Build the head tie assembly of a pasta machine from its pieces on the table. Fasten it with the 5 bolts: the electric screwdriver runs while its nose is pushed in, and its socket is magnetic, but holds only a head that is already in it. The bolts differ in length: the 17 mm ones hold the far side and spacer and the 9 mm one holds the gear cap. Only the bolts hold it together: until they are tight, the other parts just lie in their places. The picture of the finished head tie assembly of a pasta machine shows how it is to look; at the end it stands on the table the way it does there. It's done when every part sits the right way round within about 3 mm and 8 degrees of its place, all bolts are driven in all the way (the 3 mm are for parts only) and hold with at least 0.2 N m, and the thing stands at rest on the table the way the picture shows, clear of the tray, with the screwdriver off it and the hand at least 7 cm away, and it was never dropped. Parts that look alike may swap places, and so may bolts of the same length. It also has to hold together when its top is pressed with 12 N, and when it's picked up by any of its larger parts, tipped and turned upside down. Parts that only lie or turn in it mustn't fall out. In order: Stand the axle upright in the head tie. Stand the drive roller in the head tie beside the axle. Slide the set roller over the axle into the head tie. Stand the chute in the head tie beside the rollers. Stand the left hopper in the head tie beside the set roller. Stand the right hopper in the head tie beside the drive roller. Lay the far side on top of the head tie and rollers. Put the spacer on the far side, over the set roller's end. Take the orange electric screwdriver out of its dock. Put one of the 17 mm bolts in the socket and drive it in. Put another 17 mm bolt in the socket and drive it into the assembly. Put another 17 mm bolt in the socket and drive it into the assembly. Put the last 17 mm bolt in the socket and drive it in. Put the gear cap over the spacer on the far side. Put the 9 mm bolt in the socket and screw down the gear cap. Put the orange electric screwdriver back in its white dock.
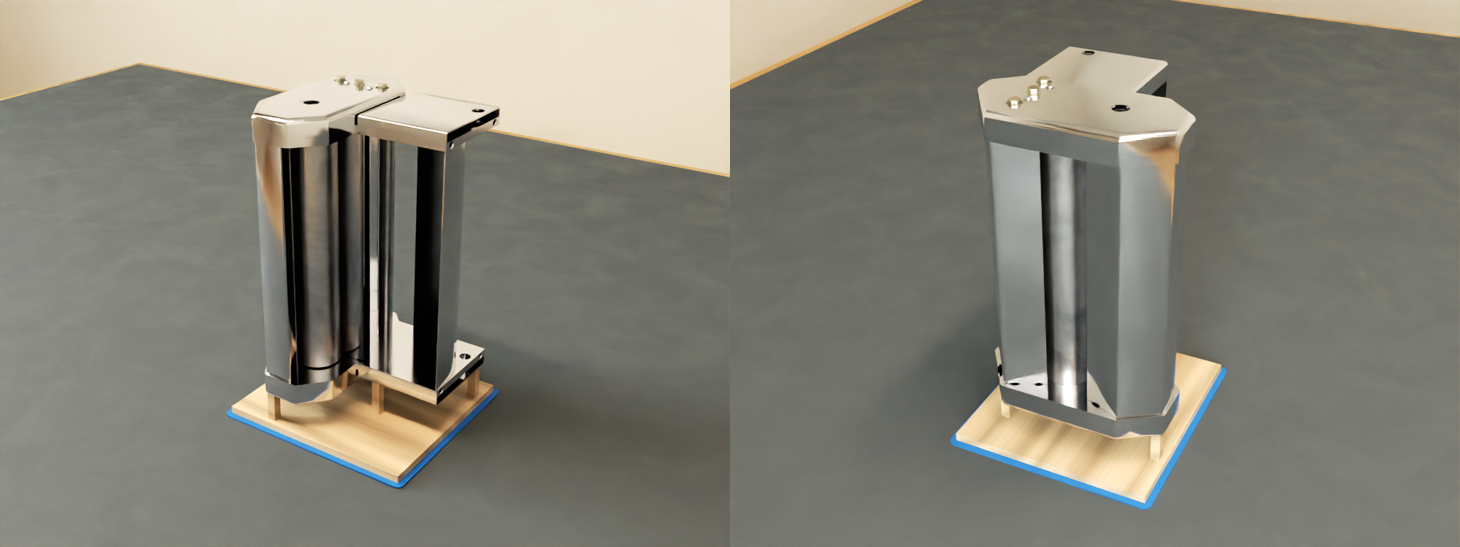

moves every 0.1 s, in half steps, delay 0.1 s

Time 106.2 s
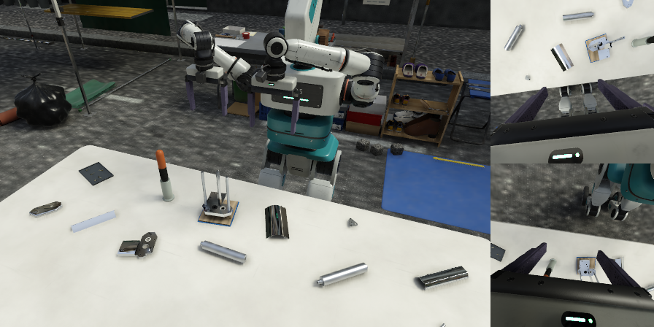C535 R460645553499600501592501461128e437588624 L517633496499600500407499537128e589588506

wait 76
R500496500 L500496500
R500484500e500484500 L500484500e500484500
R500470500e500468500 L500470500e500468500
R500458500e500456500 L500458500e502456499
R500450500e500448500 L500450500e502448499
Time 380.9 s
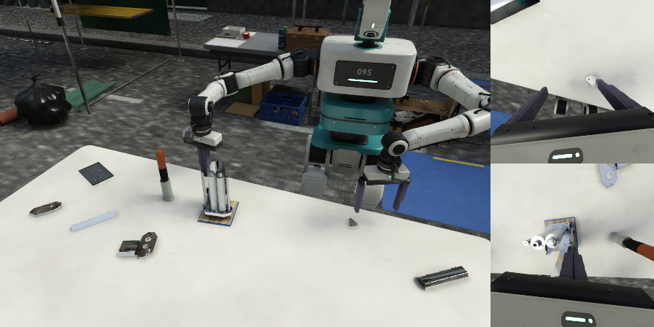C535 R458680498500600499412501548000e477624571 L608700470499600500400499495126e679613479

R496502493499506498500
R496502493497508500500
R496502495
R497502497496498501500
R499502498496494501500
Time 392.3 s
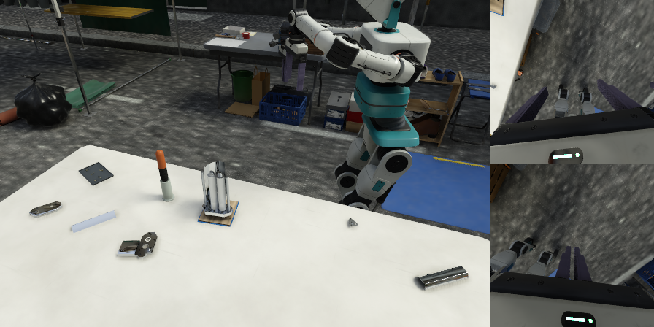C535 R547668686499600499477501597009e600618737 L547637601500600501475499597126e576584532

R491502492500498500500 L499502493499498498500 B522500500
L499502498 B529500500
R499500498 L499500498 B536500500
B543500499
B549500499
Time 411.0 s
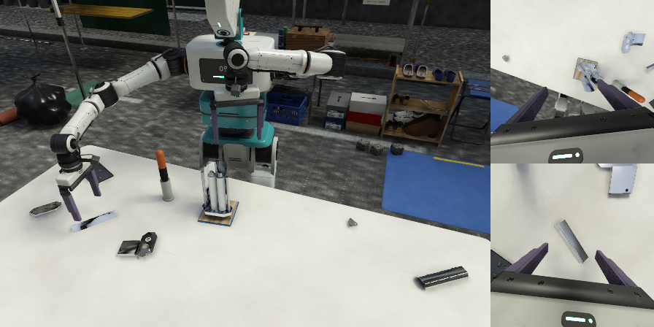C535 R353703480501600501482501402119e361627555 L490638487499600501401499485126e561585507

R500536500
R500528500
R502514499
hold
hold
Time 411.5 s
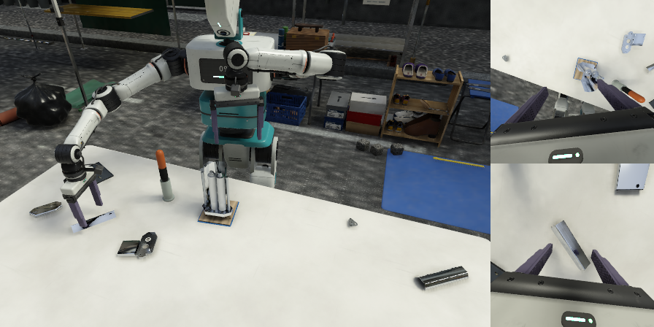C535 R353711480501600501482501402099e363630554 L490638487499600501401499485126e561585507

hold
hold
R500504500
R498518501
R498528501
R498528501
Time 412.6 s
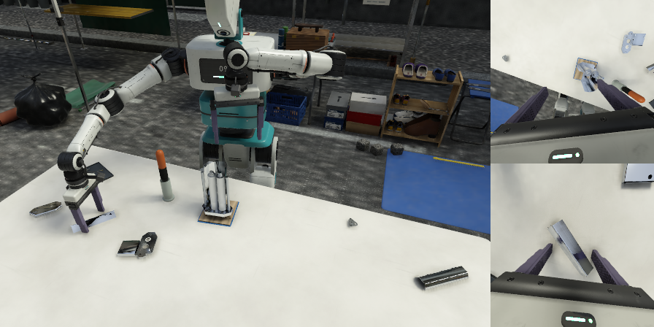C535 R353719481501600501479501402099e365633553 L490638487499600501401499485126e561585507

R499500498500530500500
R500500500500530500500
R500500500500530500500
R500500500500532500500
R500502500500532500500
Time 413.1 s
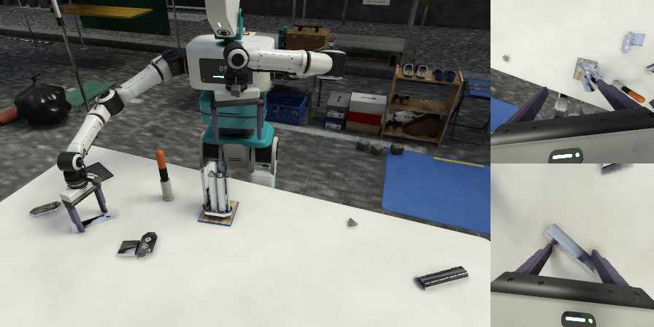C535 R352719480501600500452501412099e365634553 L490638487499600501401499485126e561585507

R500502500500530500500
R498502501500530500500
R500502500500532500500
R500502500500532500500
R502502499500530500500
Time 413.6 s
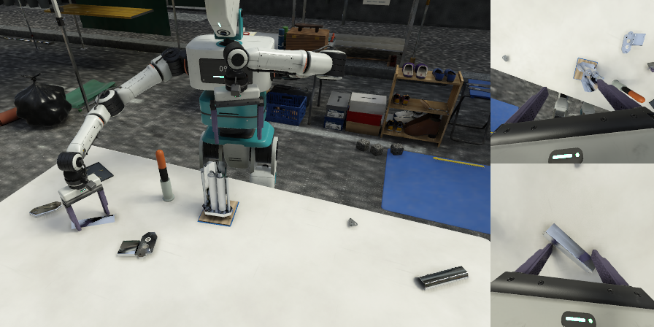C535 R352719480501600500428501430099e365634553 L490638487499600501401499485126e561585507

R500502500500530500500
R500502500500532500500
R498500501500532500500
R500500500500530500500
R500502500500530500500
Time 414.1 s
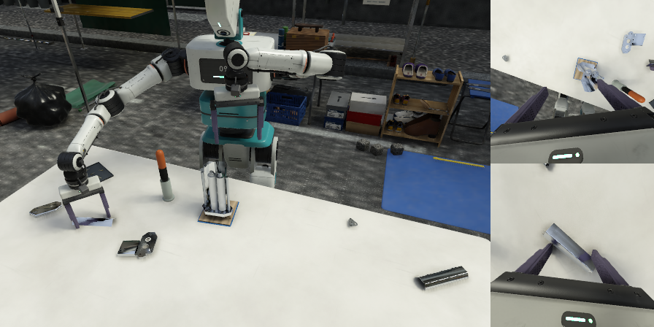C535 R352719480501600500411501454099e365634553 L490638487499600501401499485126e561585507

R500502500500532500500
R500502500500532500500
R500502500500530500500
R500502500500530500500
R500502500500532500500
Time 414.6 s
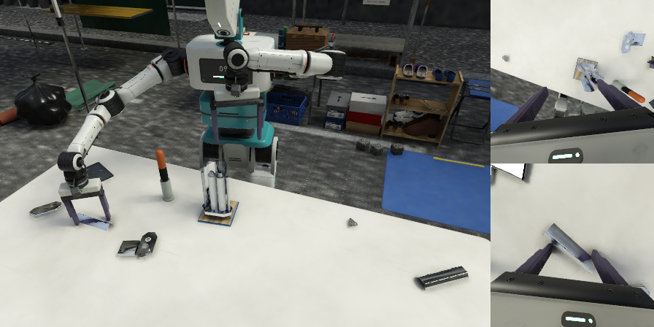C535 R352719481501600500402501482099e365634553 L490638487499600501401499485126e561585507

R500502500500532500500
R500502500500530500500
R500502500500530500500
R500502500502532499500
R500502500502532499500
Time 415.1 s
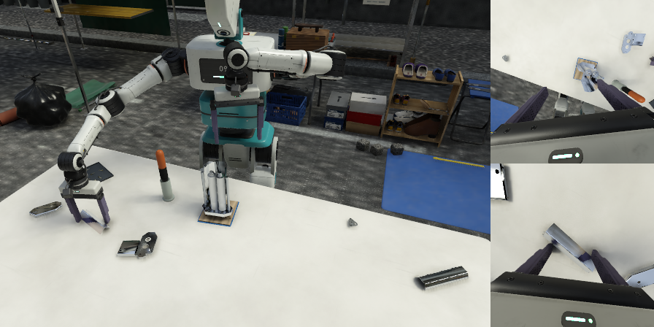C535 R352719481501600499401501512099e365634553 L490638487499600501401499485126e561585507

R499502498500530500500
R499502498500530500500
R499502498500532500500
R502502499500532500500
R500502500500532500500
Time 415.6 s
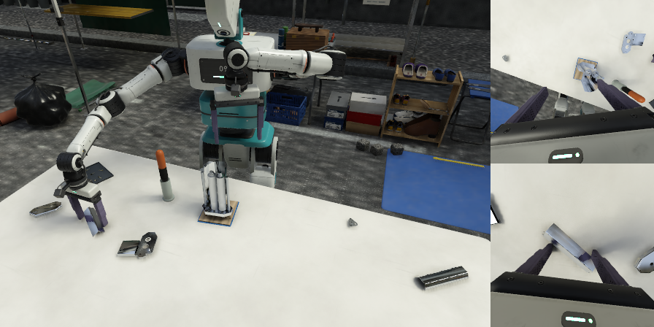C535 R351719481501600500409501541099e366635552 L490638487499600501401499485126e561585507

R500502500500532500500
R498502501500530500500
R501502502500530500500
R501502502500532500500
R500502500500532500500
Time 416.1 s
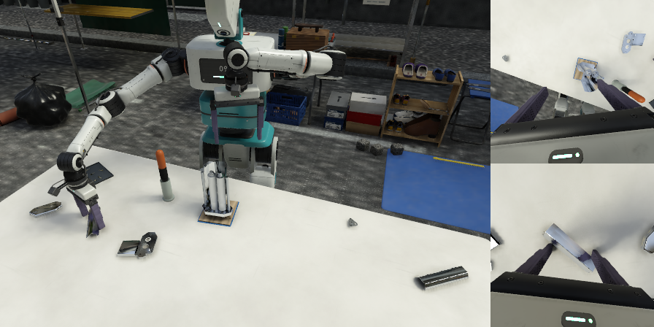C535 R352719481501600499425501566099e366635553 L490638487499600501401499485126e561585507

R500502500500530500500
R500502500500530500500
R497502500500528500500
R497500500500516500500
R500494500
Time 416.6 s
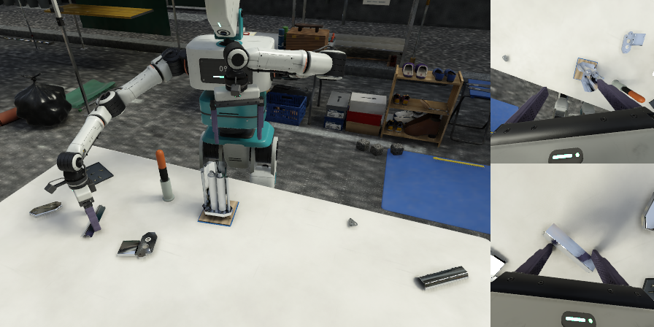C535 R352719481501600499445501583099e366635553 L490638487499600501401499485126e561585507

R502486499
R500476497
R502470499
R500472500
R500484500
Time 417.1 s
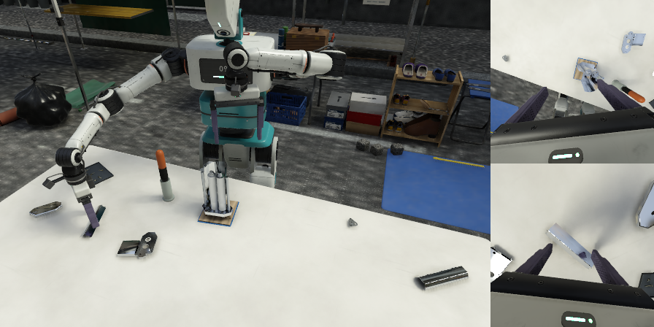C535 R352713481500600499445501584099e365633554 L490638487499600501401499485126e561585507

hold
hold
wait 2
R500486500500500500527
R497462500
R498448501
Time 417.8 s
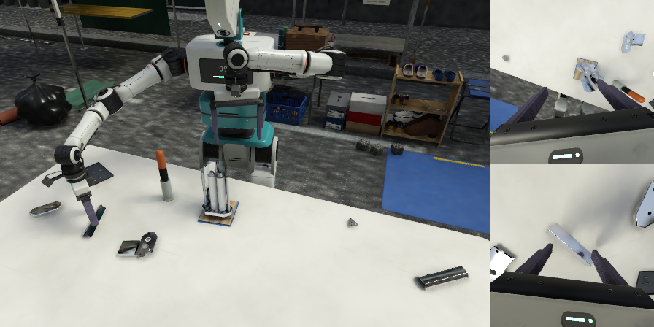C535 R352711481500600499445501584099e364632554 L490638487499600501401499485126e561585507

R501450502
R501462502
R501478502
R500490500
R500498500
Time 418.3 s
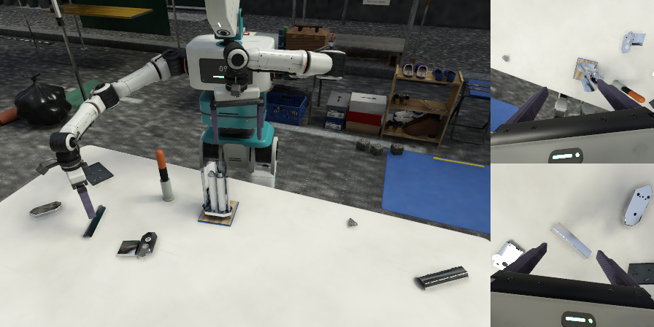C535 R352700481500600499445501584126e361628556 L490638487499600501401499485126e561585507

hold
hold
hold
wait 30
R499502490496494501460
R499506472493482504460
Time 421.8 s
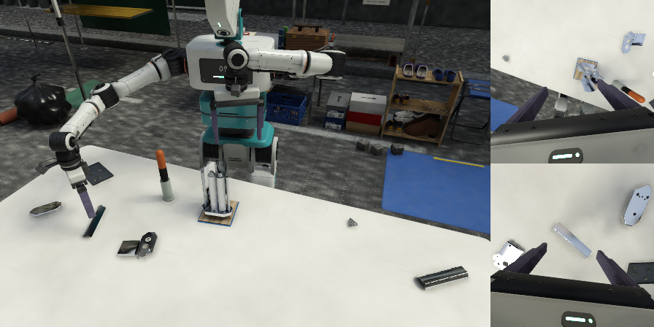C535 R352700481500600499445501583126e361628555 L490638487499600501401499485126e561585507

R499506459490472506460
R498502454487470506500
R496500456485470507460
R497498457485468507460
R497498460487468506460
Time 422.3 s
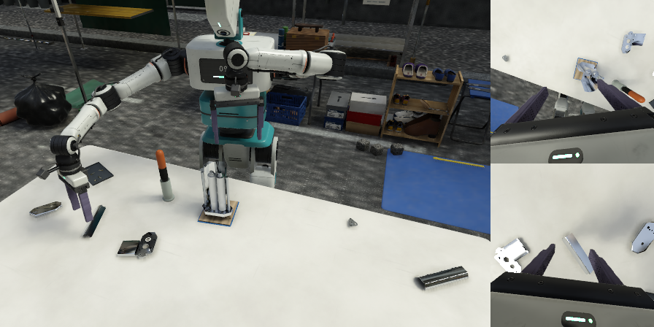C535 R351701470497599487425506565086e364628552 L490638487499600501401499485126e561585507

R499498462487470506460
R500498463487470506462
R501500467487470506500
R499506469484470506500
R499510472484470506500
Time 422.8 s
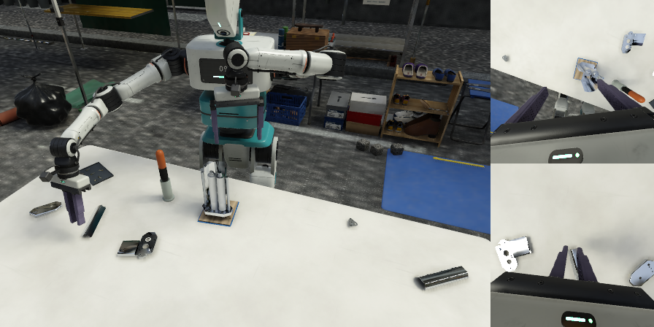C535 R351700460497597474408508539023e366629550 L490638487499600501401499485126e561585507

R499518474487470506500
R500526476487470506500
R500532482488474505500
R498536491493484504500
R500528497
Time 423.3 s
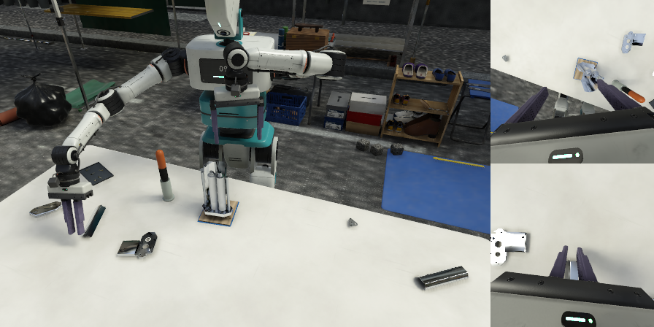C535 R351707453501593463401506513023e366632551 L490638487499600501401499485126e561585507

R500514500
R500502500500500500500
hold
hold
R500500500
R500512500
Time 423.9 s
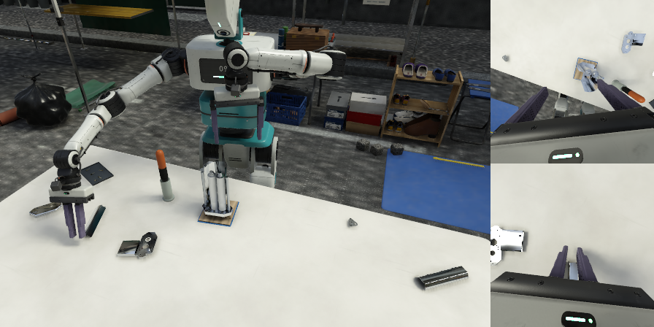C535 R351710453501592462401506511023e367634551 L490638487499600501401499485126e561585507

R503526500
R503532500
R500528500
R502518499
R502512499498498501500
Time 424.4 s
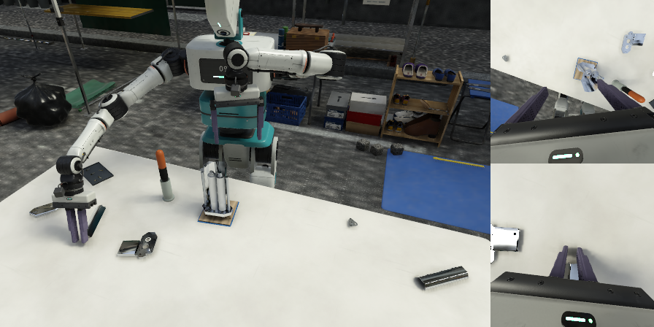C535 R351716453501593462401506511023e369637550 L490638487499600501401499485126e561585507

R499508511
R498504528500500500500
R499500538
R500498540500504500500
R498500541502506499500
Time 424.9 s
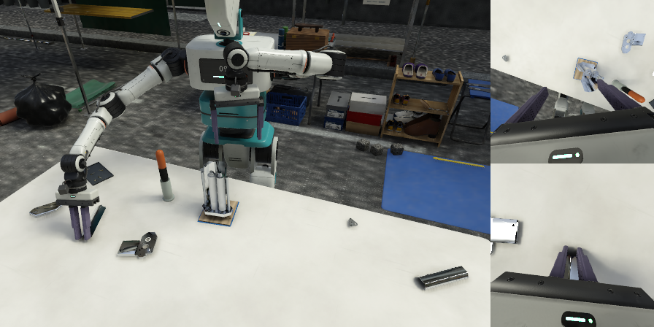C535 R351717459500592461401505511023e365638556 L490638487499600501401499485126e561585507

R497500542502504499500
R497500545504504499500
R499502548509506498500
R500504552511506498500
R500504558514506498500
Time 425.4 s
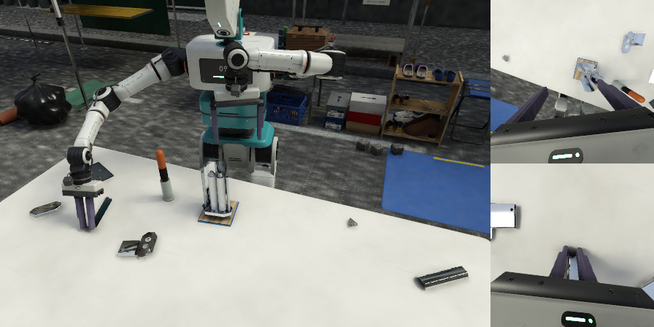C535 R351717472499594465402505517023e357636567 L490638487499600501401499485126e561585507

R500502561514506498500
R501504562514506498500
R504504563516506497500
R504502565517506498500
R504502568517506498500
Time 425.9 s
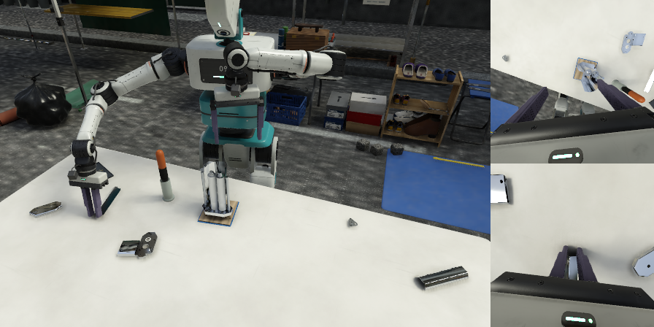C535 R351718489499598478403504524023e353633575 L490638487499600501401499485126e561585507

R502504570516506497500
R504504568516508497500
R506506569516508497500
R506504569516506497500
R506504571516506497500
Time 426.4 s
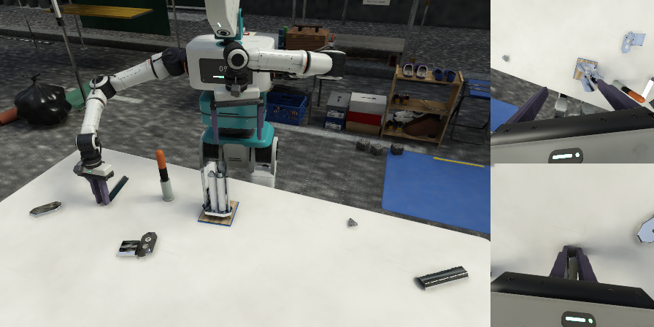C535 R352719508499600493405502531023e349630583 L490638487499600501401499485126e561585507

R511504570510508496500
R512502566504508499500
R511500562502506499500
R510500560502506499500
R510498560502508499500
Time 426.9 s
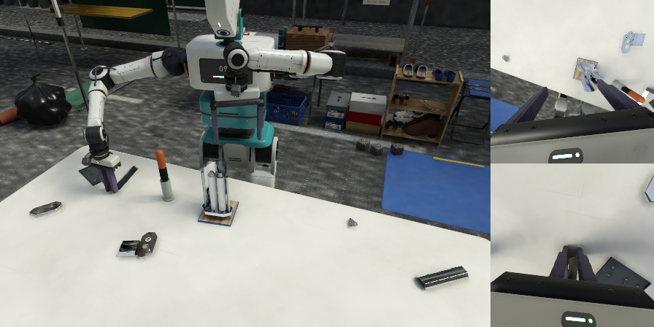C535 R355720527501600499407501537023e347625595 L490638487499600501401499485126e561585507

R513496560502508499500
R513496558500506500500
R516500555500506500500
R516500552502506499500
R513500549502506499500
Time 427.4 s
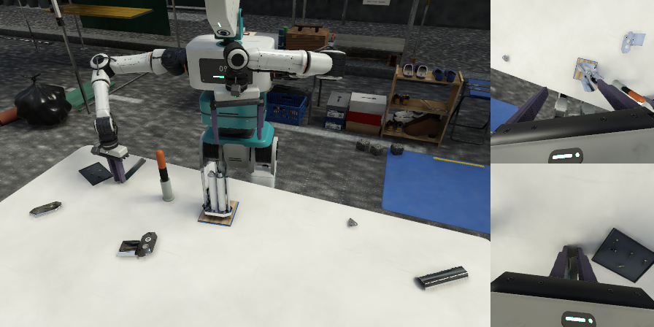C535 R359719543500600499410501543023e345616606 L490638487499600501401499485126e561585507

R512500548
R512500548500504500500
R511500543500506500500
R511500538502506499500
R508500525
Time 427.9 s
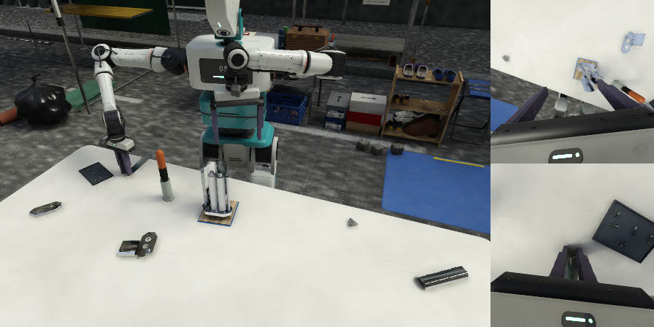C535 R362719555500600499412501548023e346608614 L490638487499600501401499485126e561585507

hold
R500494500
R500486500
R500476500
R500468500
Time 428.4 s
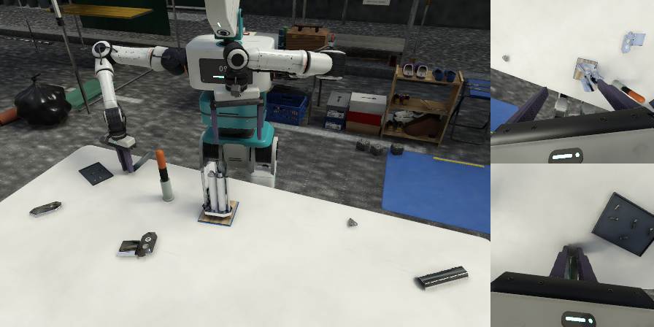C535 R363717558501600499412501548023e347605616 L490638487499600501401499485126e561585507

R500474503
hold
hold
hold
hold
R500492500500500500540
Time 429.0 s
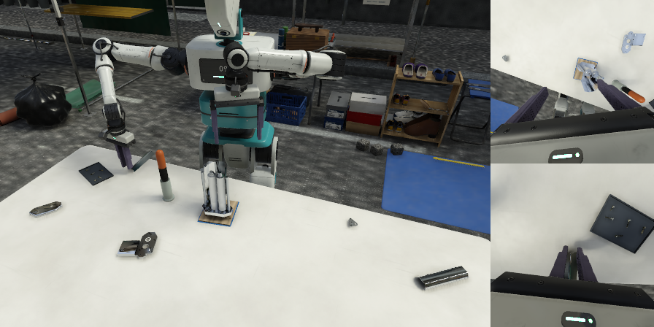C535 R363712558501600499412501548023e347603618 L490638487499600501401499485126e561585507

R502472499500500500540e504492517
R503454500500500500540
R501452502500500500540
R498458501500500500540
R498474501500500500540
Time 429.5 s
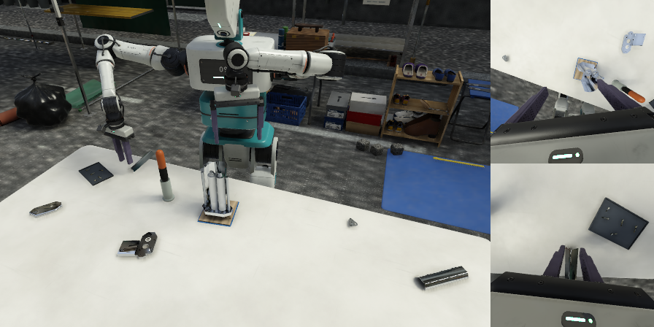C535 R363704558501600499412501548048e349599622 L490638487499600501401499485126e561585507

R501486502500500500540
R500494500500500500540
R499498498500500500527
hold
hold
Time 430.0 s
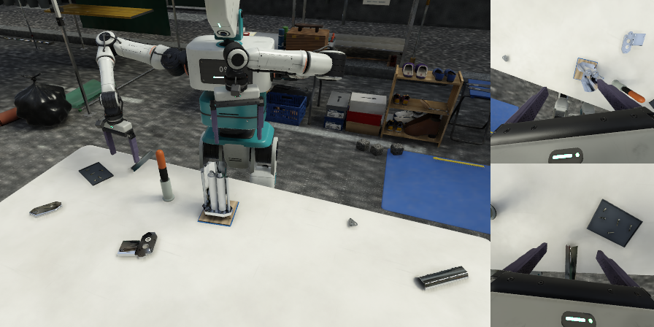C535 R363700558500600499412501548126e350598624 L490638487499600501401499485126e561585507

hold
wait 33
R500500503 L497500500 B494500497
R497500508500502500500 L492500499500502500500 B483500489
R494500521500504500500 L484498503500504500500 B468501481
R491500529499506498500 L477496507500506500500 B456501474
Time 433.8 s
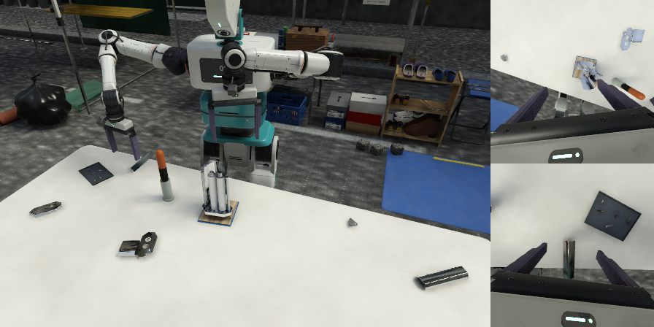C535 R362700566500600499414501551126e351597629 L487638491499600501401499488126e560585509

R492498531499506498500 L476498505498506501500 B447501469
R493500525500506500500 L477500504497506500500 B442502466
R496500517 L484500503 B441502465
R498500510 L493498501500502500500 B444502467
R500500500 L500500497 B451501470
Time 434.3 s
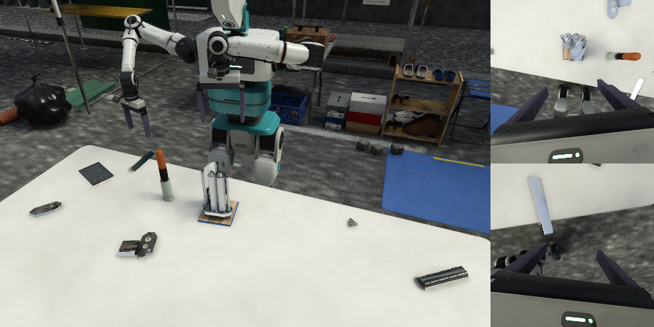C535 R365700618501600499424501565126e365593677 L475637523499600501400499505126e549585529

R502500490 L507502496501498502500 B460501476
R503500482500496500500 L515502493500496500500 B472501483
R503500473500494500500 L522502492500494500500 B487500491
R504500468500494500500 L526502491500494500500
R502502469503494500500 L521504490500494500500
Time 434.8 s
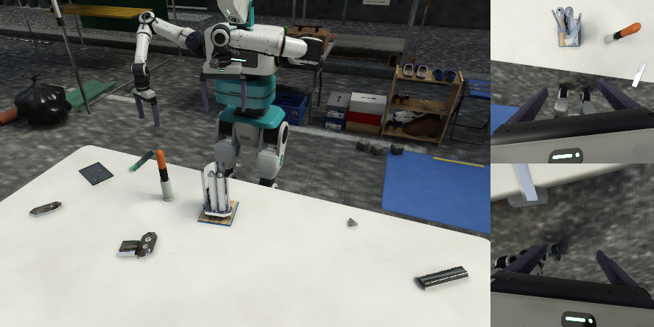C535 R371700638501600498427502568126e375594704 L477637539499600500400499509126e550585543

R501500480 L515502495
R502500493500498500500 L510498502500498500500
L504498502
hold
hold
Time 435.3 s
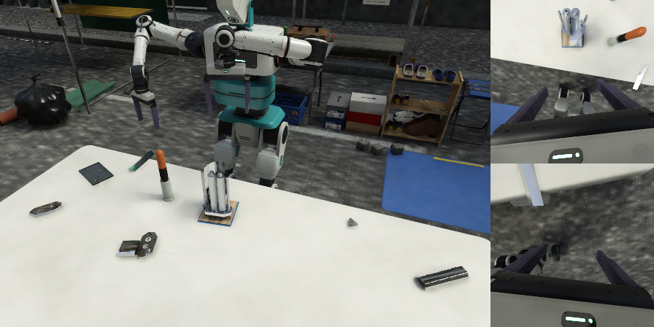C535 R371700634501600499425501566126e372598700 L480638537499600500400499506126e554585542

hold
hold
hold
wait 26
R510502502502502496460
R532506509505508485460
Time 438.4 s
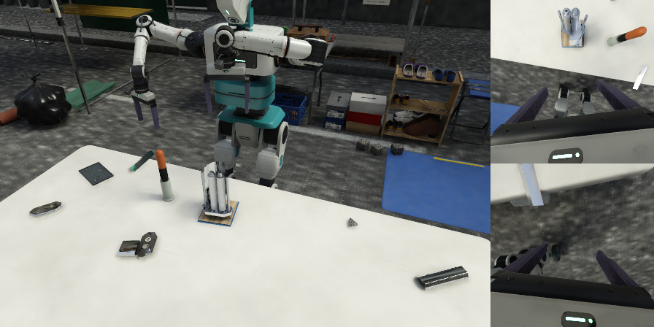C535 R371700634501600499425501566126e372598700 L480638537499600500400499506126e554585542

R551510516509514477460
R558510521510518472500
R558508518509520471500
R557502517511518470460
R558498516512518471460
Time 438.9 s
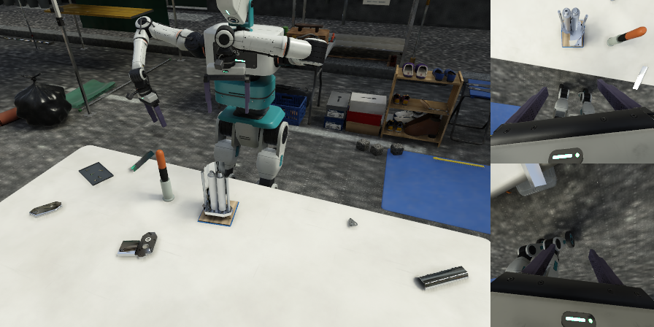C535 R385703639525597505437512577086e371599699 L480638537499600500400499506126e554585542

R560494517512518471460
R558490516512518471460
R555484511513518473460
R552480508513518473462
R552478508515518471500
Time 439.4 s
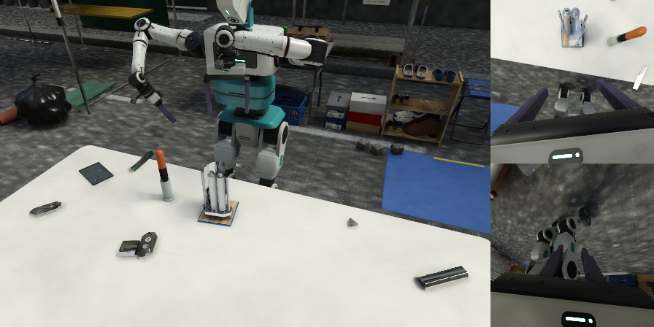C535 R401700643551585510456516588046e370600698 L480638537499600500400499506126e554585542

R551476506515518471500
R546472505513518473500
R542470503513518473500
R541468502516518473500
R540466497516518473500
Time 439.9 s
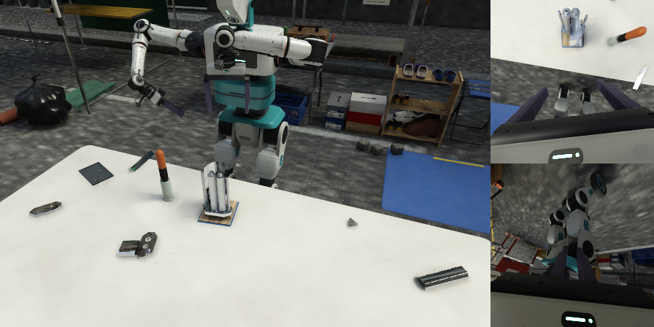C535 R415692644573567509477513596023e370601697 L480638537499600500400499506126e554585542

R536464493516518473500
R533462492516518473500
R532462491516518473500
R528462489516518473500
R525460486517518474500
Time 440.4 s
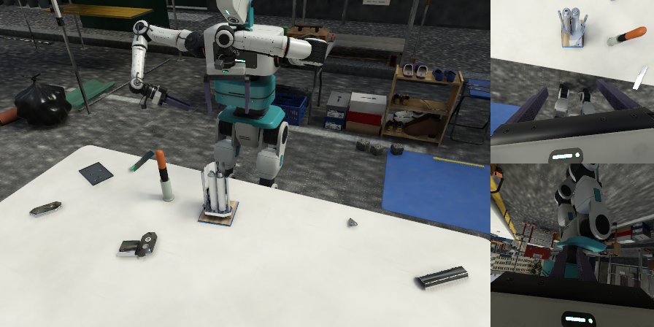C535 R425682642589545504496500600023e369603696 L480638537499600500400499506126e554585542

R521458484517518474500
R520460483516518473500
R518460481516518473500
R516460478517518474500
R512460477519518473500
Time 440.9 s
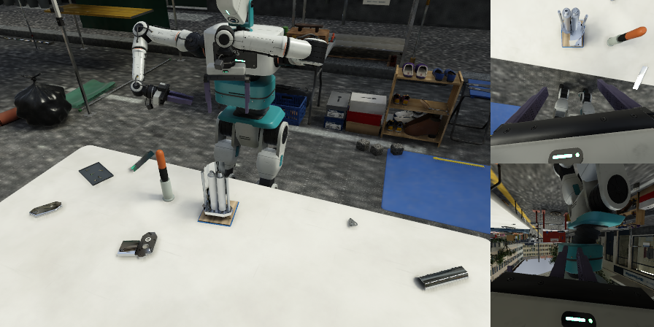C535 R430670638597522493511483598023e368604695 L480638537499600500400499506126e554585542

R507460475519516473500
R505460472517516474500
R502462469517518474500
R499466469517518474500
R495468467517518474500
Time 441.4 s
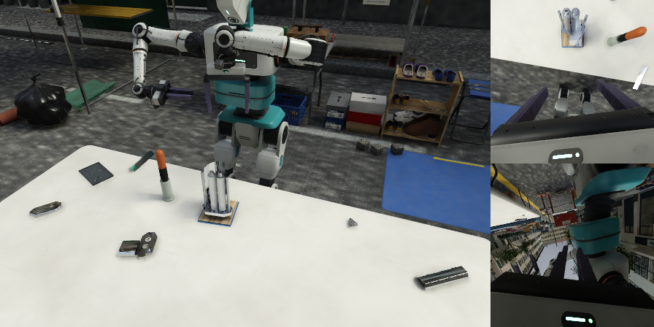C535 R432659630598500478520462590023e368605695 L480638537499600500400499506126e554585542

R491470465517518474500
R488472465517518474500
R487474466519518473500
R486476465519518473500
R484480463517516474500
